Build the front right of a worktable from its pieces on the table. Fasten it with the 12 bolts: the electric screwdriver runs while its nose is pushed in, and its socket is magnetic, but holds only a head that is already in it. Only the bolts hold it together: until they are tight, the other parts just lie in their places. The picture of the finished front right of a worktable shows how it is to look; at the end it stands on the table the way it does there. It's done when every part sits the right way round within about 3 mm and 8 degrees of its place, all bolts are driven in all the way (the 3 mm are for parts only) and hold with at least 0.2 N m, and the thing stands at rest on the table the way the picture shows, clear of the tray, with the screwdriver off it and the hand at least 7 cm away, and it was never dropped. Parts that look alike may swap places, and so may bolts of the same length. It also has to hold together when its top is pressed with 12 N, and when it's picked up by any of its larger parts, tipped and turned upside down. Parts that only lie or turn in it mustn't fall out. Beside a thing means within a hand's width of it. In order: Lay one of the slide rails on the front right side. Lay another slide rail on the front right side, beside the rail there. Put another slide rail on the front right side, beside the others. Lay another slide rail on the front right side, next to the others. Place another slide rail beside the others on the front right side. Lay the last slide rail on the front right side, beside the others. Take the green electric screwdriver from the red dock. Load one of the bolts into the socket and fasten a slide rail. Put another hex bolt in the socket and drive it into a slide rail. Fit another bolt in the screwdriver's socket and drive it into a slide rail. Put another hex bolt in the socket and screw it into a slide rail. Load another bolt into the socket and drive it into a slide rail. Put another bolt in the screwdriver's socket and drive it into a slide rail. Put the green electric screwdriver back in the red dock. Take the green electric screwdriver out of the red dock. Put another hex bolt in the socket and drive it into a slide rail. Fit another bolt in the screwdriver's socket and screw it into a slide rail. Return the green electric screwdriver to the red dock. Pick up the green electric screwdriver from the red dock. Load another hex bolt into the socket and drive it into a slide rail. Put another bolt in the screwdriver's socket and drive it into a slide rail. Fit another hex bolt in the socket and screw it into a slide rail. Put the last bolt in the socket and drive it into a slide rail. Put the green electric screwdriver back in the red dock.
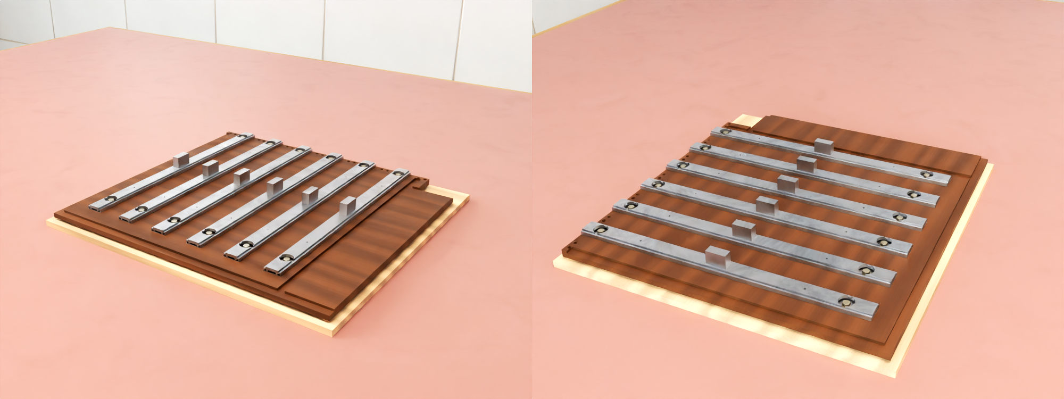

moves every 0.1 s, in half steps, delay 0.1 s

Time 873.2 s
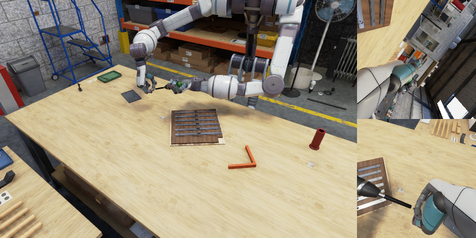C537 R457678562554581524447555436000t524549633i528565635m509555584e461620679 L487638527448417479539455580000t585383598i531442598m507448591e629663534

hold
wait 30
Rt500503498
hold
hold
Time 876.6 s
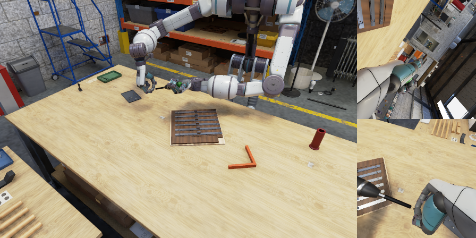C537 R457678562554581524447555436000t524549633i528565635m509555584e461620679 L487638527448418479539455580000t585383598i531442598m507448591e629663534

hold
hold
R503500497497502503500
R507498496493504506500
R510498498493506506500
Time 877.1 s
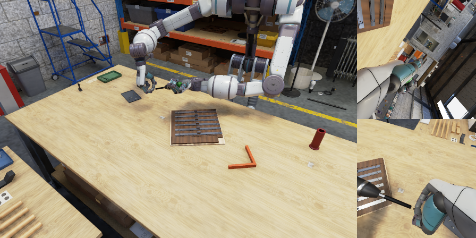C537 R457678561553581523446554435000t524549633i528565635m509555584e461620680 L487638527448418479539455580000t585383598i531442598m507448591e629663534

R508496498493504506500
R503498497497502503500
hold
R500500498502500498500
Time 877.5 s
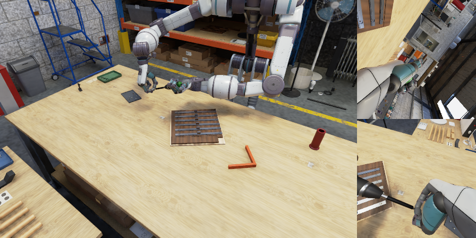C537 R458678560551584518442549435000t524549633i528565635m509555584e461619682 L487638527448417479539455580000t585383598i531442598m507448591e629663534

R500500498503498497500
R500500498503498497500
R500500498503498497500
hold
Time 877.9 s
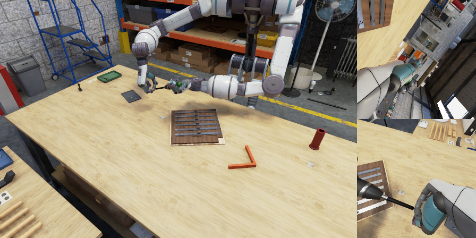C537 R458678560552583520443551435000t524549633i528565635m509555584e461620681 L487638527448418479539455580000t585383598i531442598m507448591e629663534

R502500500502498498500
R502500500503498497500
R502500500503498497500
R502498498503498497500
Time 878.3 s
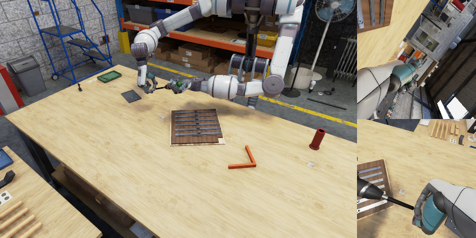C537 R458678560554581522445554436000t524549633i528565635m509555584e461621679 L487638527448417479539455580000t585383598i531442598m507448591e629663534

hold
R500498500502498498500
R500498502503498497500
hold
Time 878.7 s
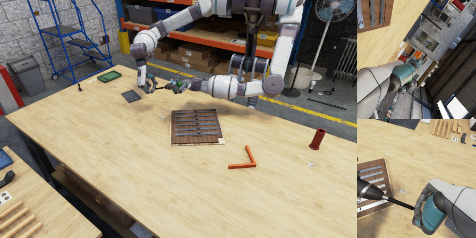C537 R458677560555580524447556436000t524549633i528565635m509555584e461621677 L487638527448417479539455580000t585383598i531442598m507448591e629663534

hold
hold
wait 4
R502500498
hold
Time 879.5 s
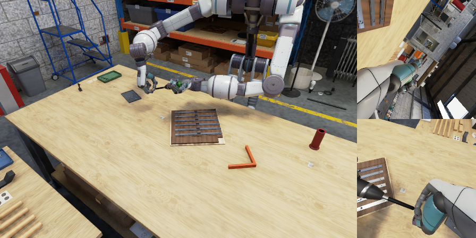C537 R458677560555579526448557436000t524549633i528565635m509555584e461622677 L487638527448418479539454580000t585383598i531442598m507448591e629663534

R504500499
hold
Ri500499500
R498500500
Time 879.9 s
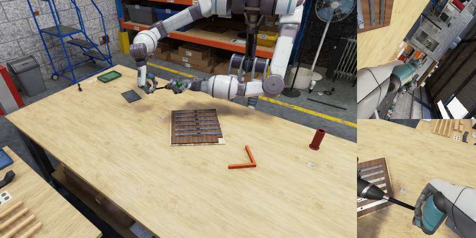C537 R459677560555579526448557436000t524549633i528565635m509555584e461622676 L487638527447418479539454580000t585383598i531442598m507448591e629663534

R496502501
R495504503
R493504506
R491502506i500498499
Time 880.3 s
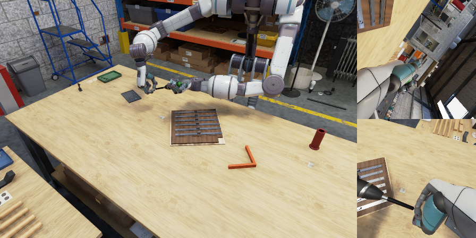C537 R458678560555579526448557436000t524550633i528564635m509555584e461622676 L487638527448418479539455580000t585383598i531442598m507448591e629663534

R493502508
R495504507
R498502502
R500500500
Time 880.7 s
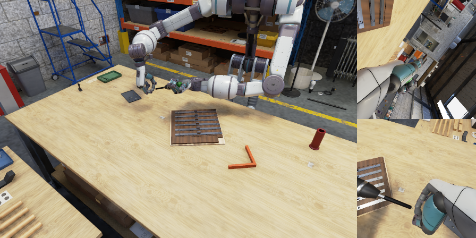C537 R456679561555579526448557436000t524550633i528564635m509555584e461621678 L487638527448418479539455580000t585383598i531442598m507448591e629663534

hold
hold
hold
hold
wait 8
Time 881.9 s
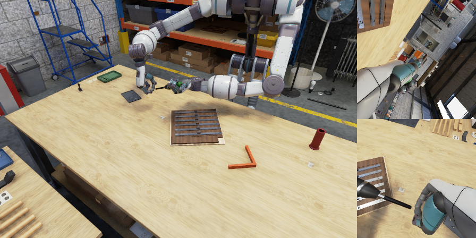C537 R457679561555579526448557436000t524550633i528564635m509555584e461621677 L487638527448418479539455580000t585383598i531442598m507448591e629663534

hold
hold
hold
hold
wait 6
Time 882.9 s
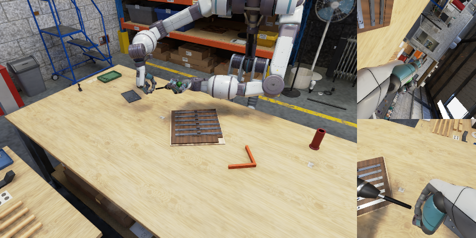C537 R457679561555579526448557436000t524550633i528564635m509555584e461621677 L487638527448418479539455580000t585383598i531442598m507448591e629663534

hold
hold
hold
hold
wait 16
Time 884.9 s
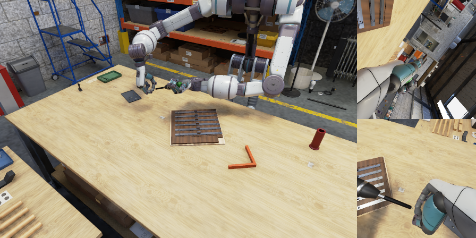C537 R457679561555579526448557436000t524550633i528564635m509555584e461621677 L487638527448418479539455580000t585383598i531442598m507448591e629663534

hold
hold
hold
hold
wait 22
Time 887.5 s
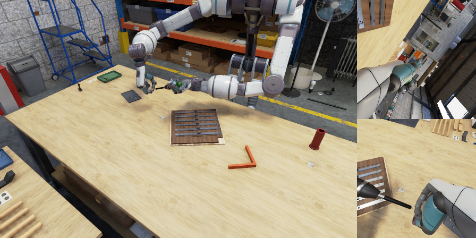C537 R457679561555579526448557436000t524550633i528564635m509555584e461621677 L487638527448418479539455580000t585383598i531442598m507448591e629663534

hold
hold
hold
hold
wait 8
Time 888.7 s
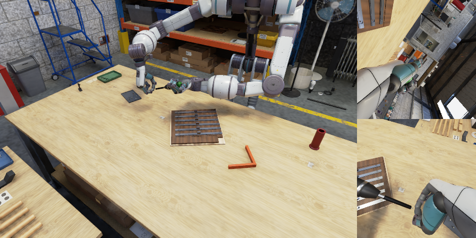C537 R457679561555579526448557436000t524550633i528564635m509555584e461621677 L487638527448418479539455580000t585383598i531442598m507448591e629663534

hold
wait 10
R498502502t501505498i501496498 L500498500500502498500
R491506506498498502500t501508496i501493496m500500499 L500500502495504497500
R489508505497494503500i501494497m500501500 L503502503489508494500
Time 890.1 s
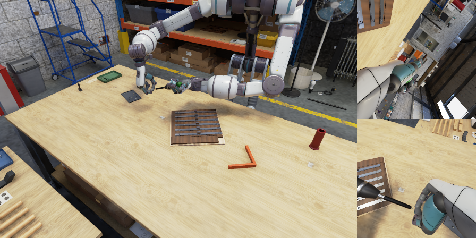C537 R456679561555579526448557436000t524550633i528564635m509555584e461621678 L487638527447418479539455580000t585383598i531442598m507448591e629662534

R493512497493490506500t501502498i500500499m500500503 L502504508482512492500
R499514488490484508500t500496499i499507500m500500503 L502504510477516489500
R502516481488482511500t500493500i499510501m500498506 L502504510474518485500
R503514479488480511500m500499505 L503502512472520486500
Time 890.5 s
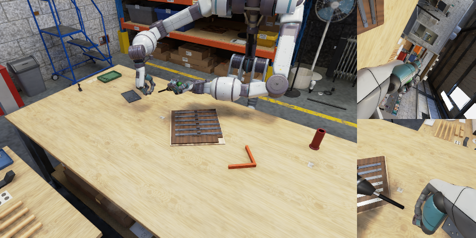C537 R454681561550583526451552430000t524550632i528565634m509555586e461622678 L487639529441419494543462582000t585383598i531442598m507448591e633659528

R505514478486478511500m500499505 L503504512472520486500
R506516480486478511500m500501504 L504504509470520484500
R504516481486478511500 L502502510470520484500e521448446
R503516479484478512500 L502502510470520484500
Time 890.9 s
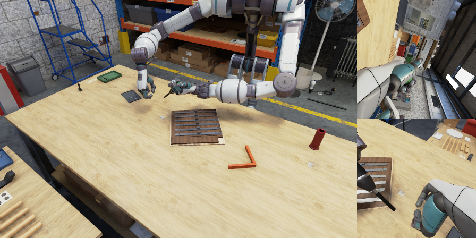C537 R455685556539589525459541418000t524543633i527573635m509553592e462624677 L487641533434427519552474582000t585383598i531442598m507448591e639651518

R503516479485478514500 L503500512470520484500m500499496
R506516480485478514500 L503502514472520484500
R505512478484478512500 L501500514472520486500
R503514479486478511500 L501500514470520486500
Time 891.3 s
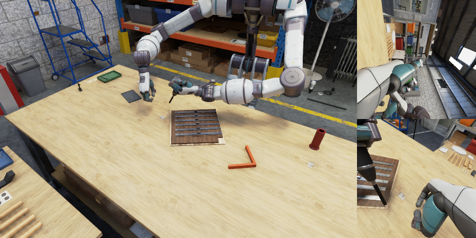C537 R455689551526594520470528409000t524543633i527573635m509554593e464626677 L487642536431441542561484578000t585383598i531442598m507448591e642641508

R503516479486478511500 L501500512470520484500e500432455
R504516481484478512500 L500502510470520484500
R504518481484478512500 L500502510470520484500
R504518481486478511500 L501502512470518484500
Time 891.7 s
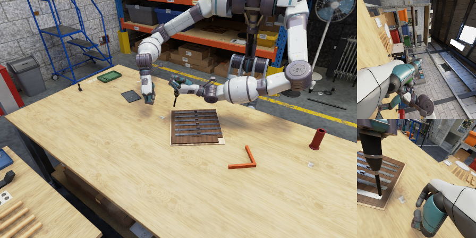C537 R455692547515598514484516403000t524543633i527574635m509554593e465629677 L487643540433458562570493571000t585383598i531442598m507448591e642628500

R506518480486478511500 L501502512470518486500
R504516483486480511500 L500506510473518488500
R503512485488484509500 L500510508477516487500
R504510489491486506500 L498520509481512490500
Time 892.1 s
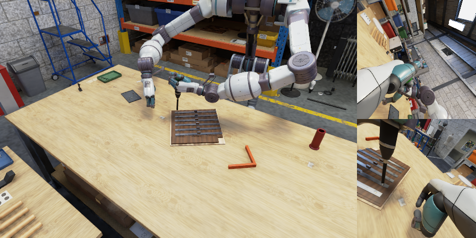C537 R456696542505600505500505400000t524543633i527573635m509554593e466631677 L488645543439478576578499562000t585383598i531442598m507448591e640615494

R502508491493488506500 L497528507489506494500
R500506492495492505500 L499528504
R499502496497496503500 L500514502495500497500
hold
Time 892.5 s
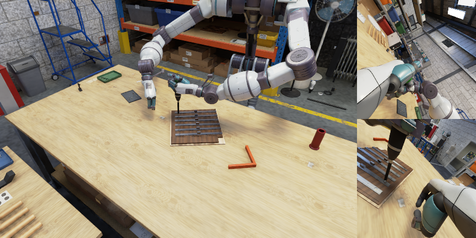C537 R456698540500600500508500400000t524543633i527573635m509554593e467632676 L487651545443487581582500558000t585383598i531442598m507448591e637612493

hold
hold
hold
hold
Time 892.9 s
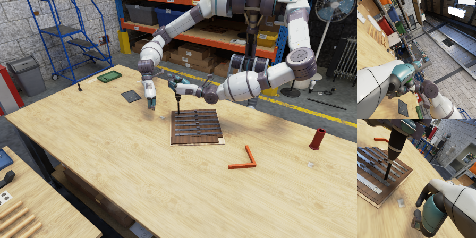C537 R456698539500600500509500400000t524543633i527573635m509554593e467632677 L487652545443488581582500558000t585383598i531442598m507448591e637611493

hold
hold
hold
hold
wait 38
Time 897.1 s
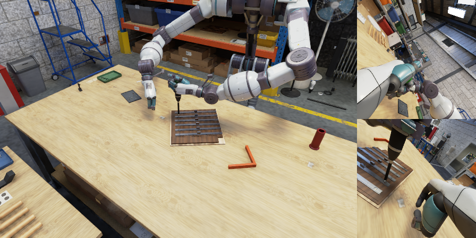C537 R456698539500600500509500400000t524543633i527573635m509554593e467632677 L487652545443488581582500558000t585383598i531442598m507448591e637611493

hold
hold
hold
hold
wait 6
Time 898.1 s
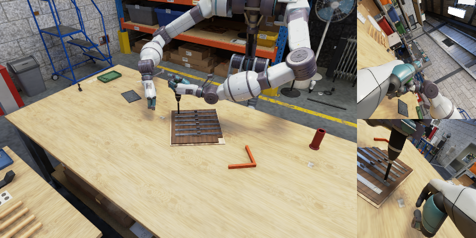C537 R456698539500600500509500400000t524543633i527573635m509554593e467632677 L487652545443488581582500558000t585383598i531442598m507448591e637611493

hold
hold
hold
hold
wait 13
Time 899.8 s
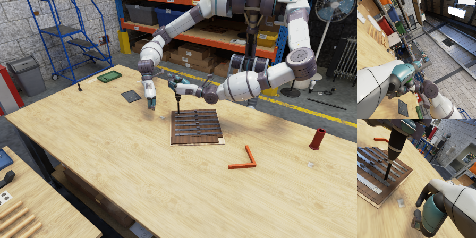C537 R456698539500600500509500400000t524543633i527573635m509554593e467632677 L487652545443488581582500558000t585383598i531442598m507448591e637611493

hold
hold
hold
hold
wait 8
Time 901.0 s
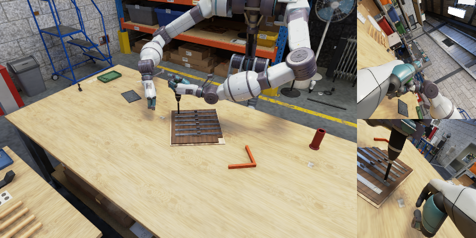C537 R456698539500600500509500400000t524543633i527573635m509554593e467632677 L487652545443488581582500558000t585383598i531442598m507448591e637611493

hold
hold
hold
hold
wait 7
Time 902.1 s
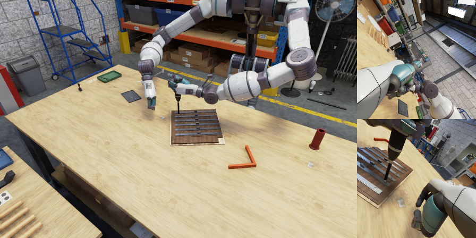C537 R456698539500600500509500400000t524543633i527573635m509554593e467632677 L487652545443488581582500558000t585383598i531442598m507448591e637611493

hold
hold
hold
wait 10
L500502500
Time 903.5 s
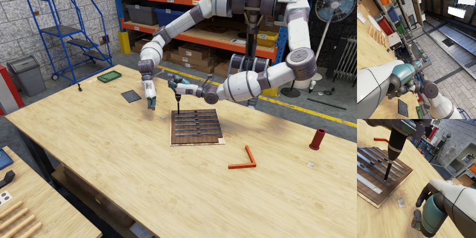C537 R456698539500600500509500400000t524543633i527573635m509554593e467632677 L487652545443488581582500558000t585383598i531442598m507448591e637611493

L500510500
L500514500e490498502
L500512500
hold
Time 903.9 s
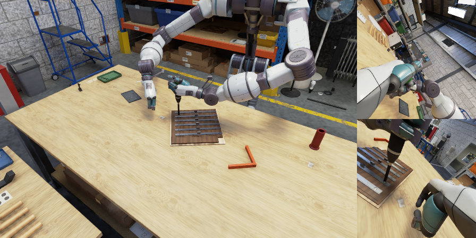C537 R456698539500600500509500400000t524543633i527573635m509554593e467632677 L487654545443488581582501558000t585383598i531442598m507448591e636612493

L501502506
L499498506
L499498506
L499498504
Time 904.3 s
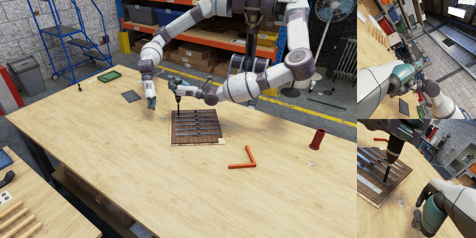C537 R456698539500600500509500400000t524543633i527573635m509554593e467632677 L487654546443488581582500558000t585383598i531442598m507448591e636612494

L499498504
L499498504
hold
hold
